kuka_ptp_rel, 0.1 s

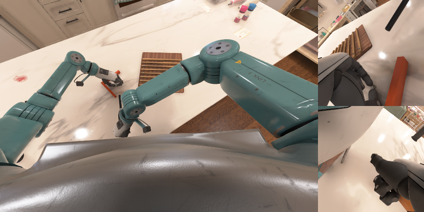R joints 80 -5 -111 100 75 -47 0, 216 127 28, -6 -18 -98, -36 92 -14, 0, tips 55 100 78, 22 40 59, 5 36 62. L joints 45 34 -37 68 86 -77 -80, 506 226 0, 0 -7 -100, -2 100 -7, 2, tips 17 -35 107, 18 -60 108, 7 -44 74. Torso joints 280. Base. Head -4 68. Camera 136 -4 549, 37 -3 -93, -7 -100 0

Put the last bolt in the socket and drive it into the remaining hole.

L: PTP_REL {A1 -0.04, A2 -0.17, A3 -0.05, A4 -0.29, A5 -0.07, A6 0.14, A7 -0.21}
L: GRIP(1.8)
